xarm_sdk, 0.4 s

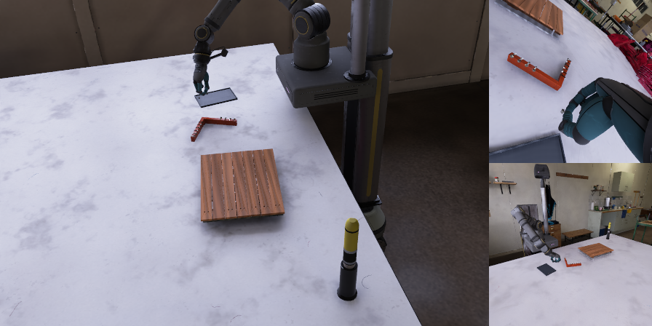R 467 0 824, -11 8 -99, 58 81 0, 0, tips 15 32 90, 16 43 91, 6 38 52. Base. Camera 570 1776 1802, -10 -80 -59, -98 17 -6
arm.set_servo_cartesian([467.0, -0.2, 823.5, -179.9, -7.7, 144.4])
arm.set_gripper_position(0)
arm.move_thumb(15.2, 32.4, 90.0)
arm.move_index(16.4, 43.0, 91.5)
arm.move_middle(5.7, 37.6, 52.4)
base.move(0.0, 0.0, 0.0)

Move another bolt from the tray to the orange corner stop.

arm.set_servo_cartesian([461.5, 31.9, 823.1, -178.8, -6.9, 173.6])
arm.set_gripper_position(1)
arm.move_thumb(15.8, 36.6, 87.9)
arm.move_index(16.2, 39.0, 89.1)
arm.move_middle(5.7, 37.3, 52.7)
